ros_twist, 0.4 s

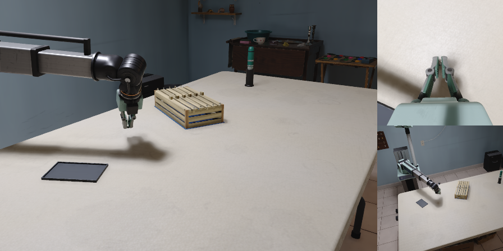R 616 396 54, -42 28 -86, 56 83 0, 6. Base. Camera 1403 -390 449, -53 77 -35, 82 57 -1

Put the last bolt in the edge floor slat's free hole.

twist: {linear: {x: -0.025, y: 0.062, z: 0.002}, angular: {x: 0.00, y: -0.01, z: -0.69}}
gripper: {position: 0.000}
cmd_vel: {linear: {x: 0.000, y: 0.000}, angular: {z: 0.000}}
